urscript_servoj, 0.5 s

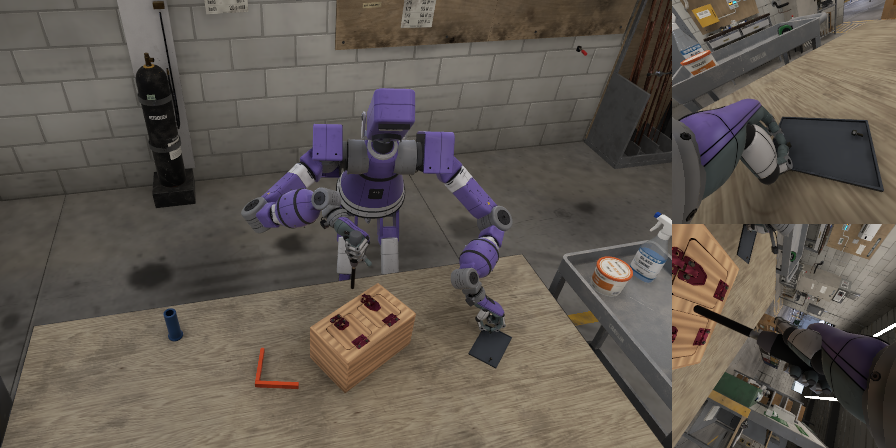R joints 83 47 -39 128 42 -63 -44, 571 -118 378, 93 -15 -32, 14 99 -7, 0, tips 65 96 78, 21 30 73, 6 27 62, -12 24 57. L joints 57 49 -48 98 15 -96 130, 509 368 12, 28 0 -96, -2 -100 -1, 0, tips 18 -40 106, 19 -54 107, 7 -45 63, -10 -42 56. Torso joints 415. Base. Camera 1588 -211 1386, -76 3 -64, 1 100 3
servoj([1.4537, 0.8252, -0.6814, 2.2384, 0.7402, -1.0976, -0.7693]) # right
rq_move(255) # right
set_thumb([0.065, 0.096, 0.078]) # right
set_index([0.021, 0.030, 0.073]) # right
set_middle([0.006, 0.027, 0.062]) # right
set_ring([-0.012, 0.024, 0.057]) # right
servoj([0.9965, 0.8584, -0.8439, 1.7104, 0.2692, -1.6772, 2.2712]) # left
rq_move(255) # left
set_thumb([0.018, -0.040, 0.106]) # left
set_index([0.019, -0.054, 0.107]) # left
set_middle([0.007, -0.045, 0.063]) # left
set_ring([-0.010, -0.042, 0.056]) # left
set_torso([0.415])
set_base([0.000, 0.000, 0.0000])

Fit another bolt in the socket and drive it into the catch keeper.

servoj([1.4551, 0.8250, -0.6811, 2.2378, 0.7449, -1.1012, -0.7680]) # right
set_thumb([0.065, 0.095, 0.080]) # right
set_index([0.021, 0.029, 0.068]) # right
set_middle([0.005, 0.029, 0.059]) # right
set_ring([-0.012, 0.026, 0.053]) # right
servoj([0.9210, 0.8034, -0.7181, 1.7060, 0.1960, -1.6938, 2.1935]) # left
rq_move(254) # left
set_thumb([0.018, -0.043, 0.104]) # left
set_index([0.020, -0.051, 0.105]) # left
set_middle([0.007, -0.045, 0.064]) # left
set_ring([-0.011, -0.042, 0.056]) # left
set_base([0.000, 0.000, 0.0001])
